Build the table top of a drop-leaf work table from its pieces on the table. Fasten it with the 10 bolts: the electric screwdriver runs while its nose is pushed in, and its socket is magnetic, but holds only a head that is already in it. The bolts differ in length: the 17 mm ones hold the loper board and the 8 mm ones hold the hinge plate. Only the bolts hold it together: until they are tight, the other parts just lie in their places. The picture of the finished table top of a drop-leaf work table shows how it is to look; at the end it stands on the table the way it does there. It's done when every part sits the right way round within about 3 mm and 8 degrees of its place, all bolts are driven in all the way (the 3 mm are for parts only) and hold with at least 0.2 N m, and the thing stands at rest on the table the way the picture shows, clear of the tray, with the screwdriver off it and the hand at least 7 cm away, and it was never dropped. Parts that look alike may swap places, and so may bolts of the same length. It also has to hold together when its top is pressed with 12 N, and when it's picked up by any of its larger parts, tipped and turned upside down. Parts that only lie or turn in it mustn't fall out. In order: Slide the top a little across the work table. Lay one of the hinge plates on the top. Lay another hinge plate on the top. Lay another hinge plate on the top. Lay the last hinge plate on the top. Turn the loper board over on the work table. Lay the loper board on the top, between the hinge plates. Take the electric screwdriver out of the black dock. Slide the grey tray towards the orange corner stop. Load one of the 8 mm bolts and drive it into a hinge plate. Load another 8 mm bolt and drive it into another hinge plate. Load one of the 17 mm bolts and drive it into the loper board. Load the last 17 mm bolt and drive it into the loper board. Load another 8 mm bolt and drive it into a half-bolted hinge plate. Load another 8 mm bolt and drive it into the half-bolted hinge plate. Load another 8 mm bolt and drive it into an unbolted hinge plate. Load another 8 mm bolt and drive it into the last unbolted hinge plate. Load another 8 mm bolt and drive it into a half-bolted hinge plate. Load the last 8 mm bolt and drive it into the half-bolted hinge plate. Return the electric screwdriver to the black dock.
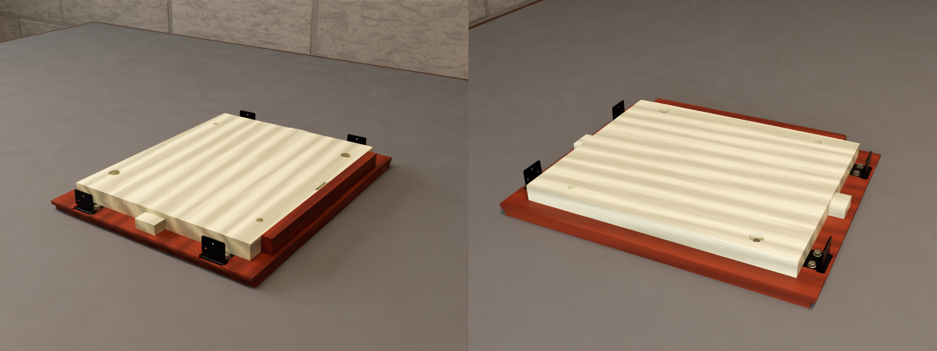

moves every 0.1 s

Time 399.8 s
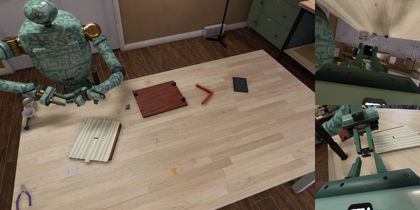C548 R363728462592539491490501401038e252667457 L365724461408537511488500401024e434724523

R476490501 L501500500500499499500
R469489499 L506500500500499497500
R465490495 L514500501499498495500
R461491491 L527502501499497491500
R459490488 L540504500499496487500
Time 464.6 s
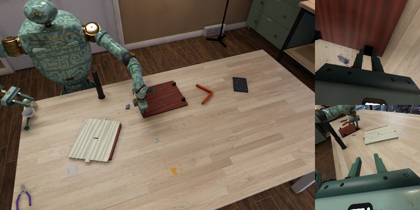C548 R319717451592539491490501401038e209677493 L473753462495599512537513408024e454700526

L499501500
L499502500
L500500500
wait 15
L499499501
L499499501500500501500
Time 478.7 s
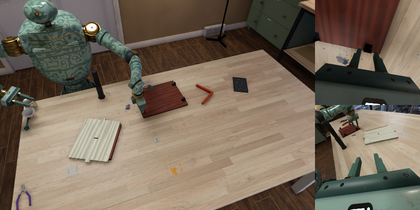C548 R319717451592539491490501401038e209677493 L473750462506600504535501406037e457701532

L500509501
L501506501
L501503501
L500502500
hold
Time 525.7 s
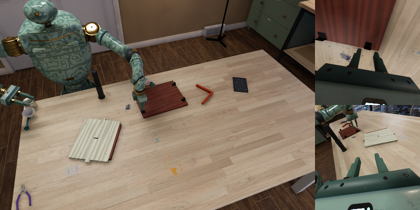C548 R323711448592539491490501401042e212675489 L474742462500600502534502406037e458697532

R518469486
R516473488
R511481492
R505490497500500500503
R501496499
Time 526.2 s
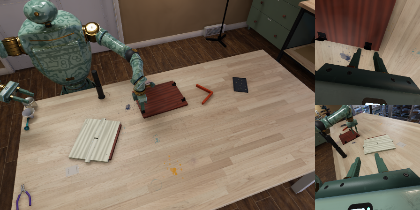C548 R330700443592539491490501401042e216670483 L474742462500600502534502406037e458697532

R500498500
R500499500500500499495
hold
hold
hold
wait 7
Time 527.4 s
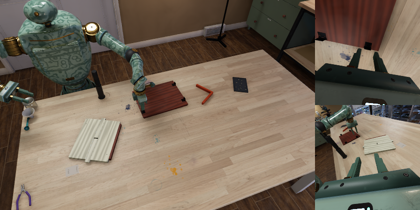C548 R330699443592538491490501401040e216670483 L474742462500600502534502406037e458697532

hold
R500499501499500500500
R500499499498500501500
R501499495496501501500
R502498492493501500500
R502496489490501500500
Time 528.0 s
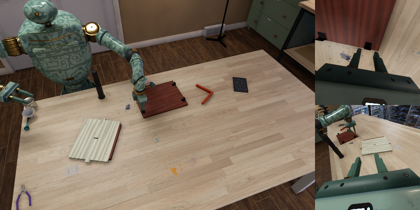C548 R331699440592538487489493401040e217670482 L474742462500600502534502406037e458697532

R502495486486501501500
R503493483484501501500
R504491481482501501500
R505488479479501501500
R507484478475500501500
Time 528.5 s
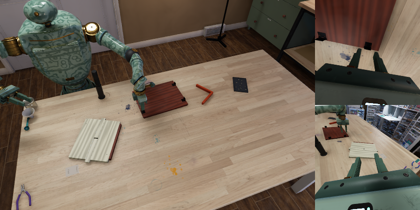C548 R333695430591533474488460409040e219668479 L474742462500600502534502406037e458697532

R508481478473500500500
R509478479471500499500
R510474480469499499500
R512470483466498500500
R514467487464497499500
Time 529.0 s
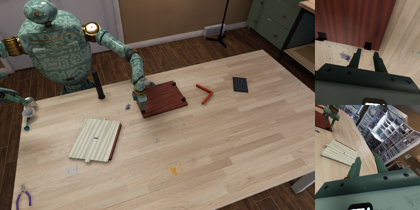C548 R339682420592514463490417445040e224666474 L474742462500600502534502406037e458697532

R516465493463496498500
R517465499462494498500
R518464505459493498500
R520465514458491498500e514500489
R520469521458490498500
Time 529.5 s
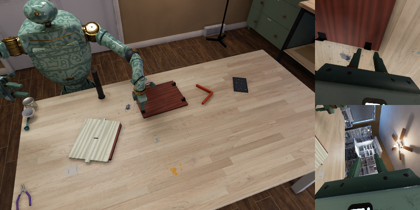C548 R349663422596486476489402514040e231665468 L474742462500600502534502406037e458697532

R521474527457488498500
R520481533457487498500e517500488
R519488537458485499500
R517497540458484500500e517501489
R515504542458483500500 L500498501e499497501
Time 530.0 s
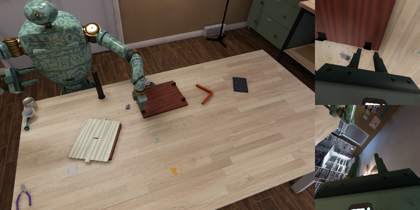C548 R359657440597480517474440576040e240664462 L474743462500600502534502406037e459698532

R512514540459482501500e519502490
R509522538459480502500
R506532531461480504500e520504490
R503536526462480505500
R500540520464481506500e520501493
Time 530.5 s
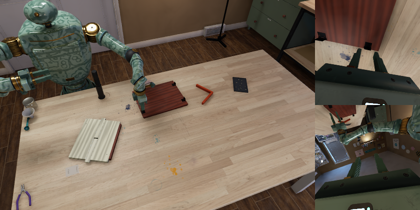C548 R363672457583512555445499584040e250665458 L474743462500600502534502406037e459697532

R497542514465481507500e520502493
R495544505466482509500e520503493
R493545497468483510500e520502494
R492541491471484511500e520501495
R491537487472485512500e520500495
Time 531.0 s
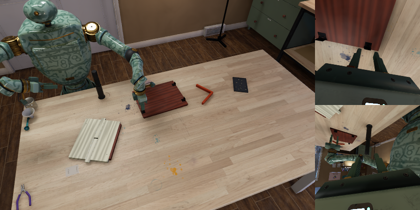C548 R360694456558558558420529552040e260666454 L474742462500600502534502406037e458697532

R490535482474487513500e519502495
R490530478476489513500e518501496
R490526477478490513500e517501497
R490521476480492513500e517501498
R491517475481493513500e516502498
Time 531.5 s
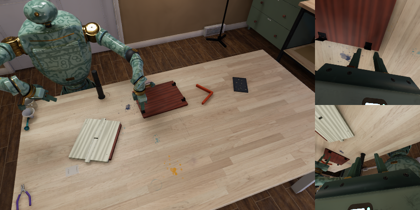C548 R355708444531588537406524524040e270668452 L474742462500600502534502406037e459697532

R491513475483495512500e514501499
R491511477485496511500e513502499
R492507479486497510500e512501500
R493505480487498509500e511502499
R495503482489499508500e510502499
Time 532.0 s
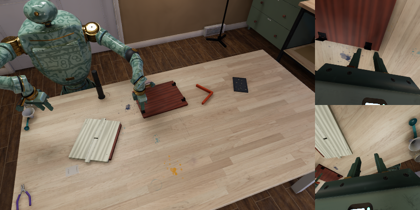C548 R351713432512598514401510514040e277669452 L474743462499600502534502406037e458697532

R495502484491499508500e509502500
R496500487492500507500
R496500490493500505500e506501500
R497500492494500504500
R498500494496500503500e504502500
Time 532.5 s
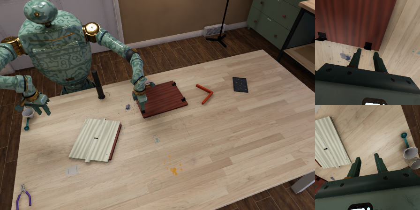C548 R349714426502600502401502513040e281669452 L474743462499600502534502406037e459697532

R498499496497500502500
hold
hold
hold
hold
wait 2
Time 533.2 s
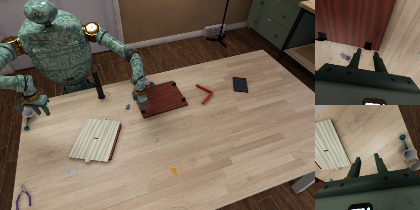C548 R349713425501600500401501513040e281669452 L474742462499600502534502406037e458697532

R500499500500500501500
hold
hold
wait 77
R499502501
R499507501
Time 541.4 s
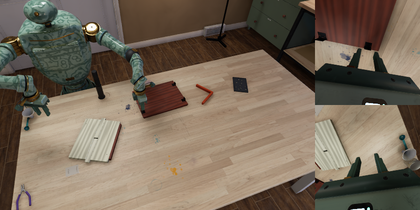C548 R349714425500600500401500513040e282669452 L474742462499600502534502406037e458697532

R499516501
R500526501
R500533500
R499536500
R499537501
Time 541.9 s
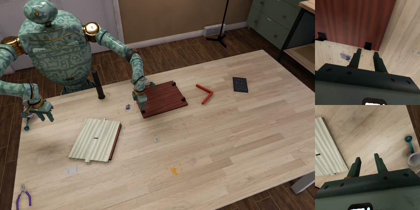C548 R349728425500600501401500513040e281678452 L474742462499600502534502406037e458697532

R499536502e499526502
R499529502
R500519502
R500510501
hold
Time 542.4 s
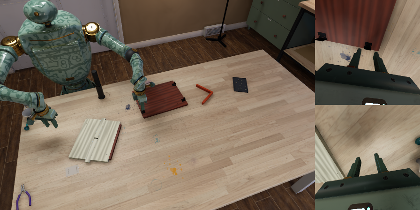C548 R348742426500600501401500513040e281687452 L474742462500600502534502406037e458697532

hold
hold
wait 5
B500502500
B500509500
B500518500
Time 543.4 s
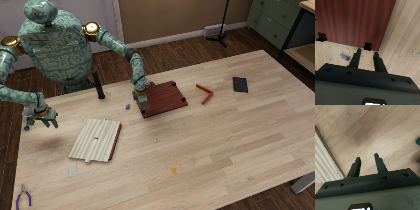C548 R349742426500600501401500513040e282687453 L475742462500600502534502406037e460697532

B499529500
B499538500
B499546500
B499552500
B499557499
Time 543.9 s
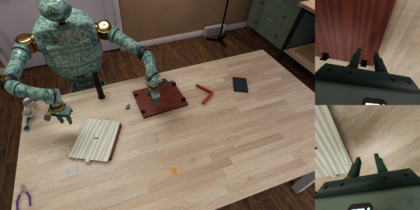C548 R370742434500600501401500513040e302687460 L496742470500600502534502406037e480697540

B499559499
B499561500
B499559500
B499555500
B499550500
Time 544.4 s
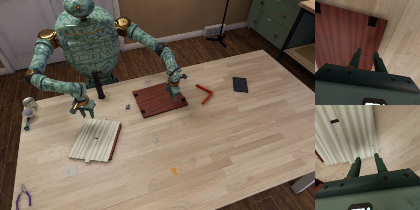C548 R399742444500600500401500513040e331687471 L525743480499600502534502406037e509697550

B499544500
B500536500
B500526500
R498500500 B500515500
hold
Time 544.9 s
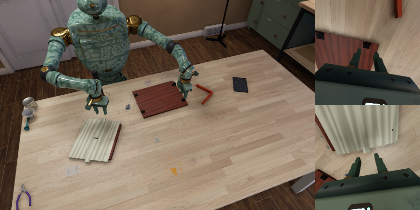C548 R415742450500600500401500513040e347687477 L541743486499600502534502406037e525697556

hold
hold
hold
hold
hold
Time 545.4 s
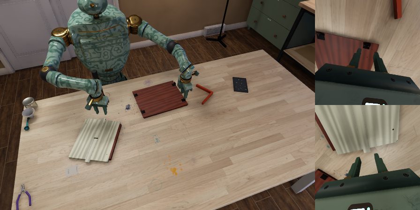C548 R415742450500600500401500513040e347687477 L541742486499600502534502406037e525697556

hold
hold
hold
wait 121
R500501501
R500505501
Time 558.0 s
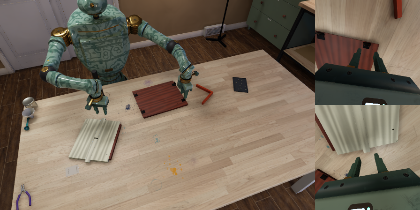C548 R415742450500600500401500513040e347687477 L541742486500600502534502406037e525697556

R500510501
R500516501500501500500
R500519501
R501517501
R501513501
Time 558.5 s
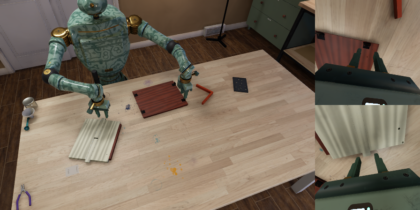C548 R415751450500600501401500514040e348692477 L541742486500600502534502406037e525697556

R501509501
R500508501
R500507500
R499505499
R499503499
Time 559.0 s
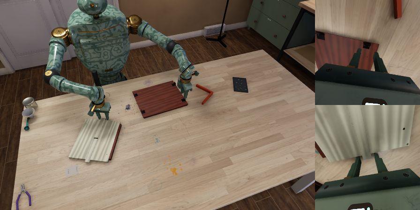C548 R415755450500600501401500514040e348694478 L541742486500600502534502406037e525697556

R499502499
hold
R500500500
R500500500500500500493
hold
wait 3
